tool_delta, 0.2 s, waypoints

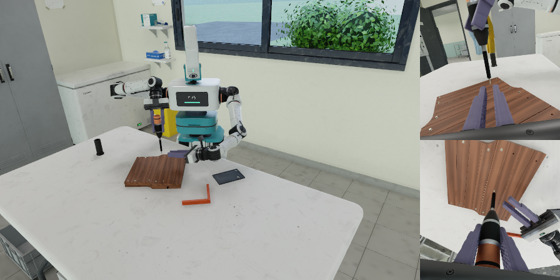R -299 629 1438, 6 84 -54, 99 0 10, 36. L -244 764 1424, -91 17 39, 39 2 92, 14. Base. Camera 875, -2 44 90, 100 4 0

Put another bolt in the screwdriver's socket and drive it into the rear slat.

R517506495505500508464 L488507452499482506496 B500500500
